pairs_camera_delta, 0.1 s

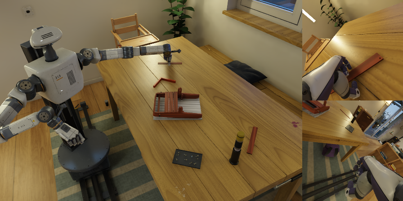R -403 228 1222, 8 77 63, 93 17 -32, 22, tips 17 21 106, 17 73 107, 7 44 74, -10 41 66, -22 39 59. L 167 -330 2035, 7 77 63, -12 63 -76, 24, tips 16 -20 106, 17 -74 107, 6 -44 74, -10 -40 66, -21 -39 59. Base. Camera 1037, -7 -77 -63

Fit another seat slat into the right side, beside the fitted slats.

R: position x=+0 y=+0 z=+0 grip=-1 index index_x=+0 index_y=+0 index_z=+0 middle middle_x=+0 middle_y=+0 middle_z=+0 ring ring_x=+0 ring_y=+0 ring_z=+0 little little_x=+0 little_y=+0 little_z=-1 | L: position x=+1 y=+4 z=+4 rotation rx=+0.0 ry=+0.0 rz=-0.1 grip=+1 thumb thumb_x=+0 thumb_y=+0 thumb_z=+0 index index_x=+0 index_y=+0 index_z=+0 middle middle_x=+0 middle_y=+0 middle_z=+0 ring ring_x=+0 ring_y=+0 ring_z=+0 little little_x=+0 little_y=+0 little_z=+0 | base forward=+0 left=+0 turn_left=+0.0
